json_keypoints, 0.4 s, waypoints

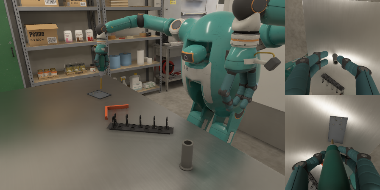R 437 -513 950, 14 12 -98, -88 -44 -17, 26, tips 0 -22 145, 12 21 146, -12 20 146. L 425 433 1041, 0 0 -100, 100 0 0, 22, tips 0 20 145, 12 -19 147, -12 -18 146. Base. Camera 883 732 1259, -48 -80 -36, -85 52 -2
{"right": {"points": [420.4, -527.2, 1068.3, 457.1, -503.1, 954.3, 416.6, -523.6, 946.3], "thumb": [0.0, -22.5, 144.8], "index": [11.5, 21.1, 145.9], "middle": [-11.5, 20.5, 146.2]}, "left": {"points": [424.2, 433.2, 1161.1, 445.4, 433.1, 1041.2, 403.6, 433.0, 1041.1], "thumb": [0.0, 20.3, 145.0], "index": [11.5, -18.8, 146.6], "middle": [-11.5, -18.4, 146.2]}, "base": [0.0, 0.0, 0.000]}

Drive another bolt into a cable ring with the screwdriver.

{"right": {"points": [397.6, -551.3, 1069.5, 441.4, -528.3, 959.0, 410.6, -526.4, 951.8], "thumb": [0.0, 5.3, 131.9], "index": [11.5, -1.5, 137.1], "middle": [-11.5, 0.4, 138.2]}, "left": {"points": [424.5, 432.1, 1160.9, 445.1, 432.9, 1040.8, 403.1, 432.8, 1041.0], "thumb": [0.0, 19.5, 145.0], "index": [11.5, -18.6, 146.5], "middle": [-11.5, -18.5, 146.2]}, "base": [0.2, 1.1, 0.000]}
